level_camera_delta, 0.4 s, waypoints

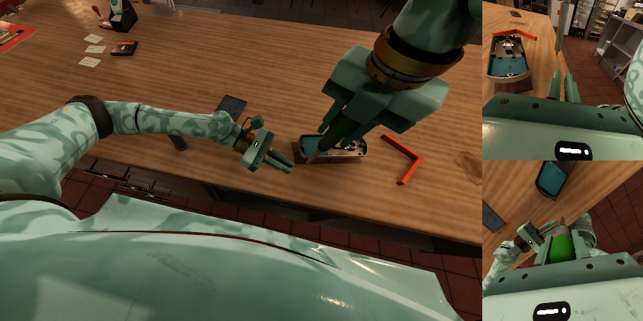R 170 242 165, 0 100 -1, 75 0 -66, 35. L 127 406 165, 87 23 -44, -45 2 -89, 9. Base. Camera 490, 0 91 41, 100 0 0

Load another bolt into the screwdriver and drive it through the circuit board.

R530510540500574499490 L450510570526517524501 B500500500
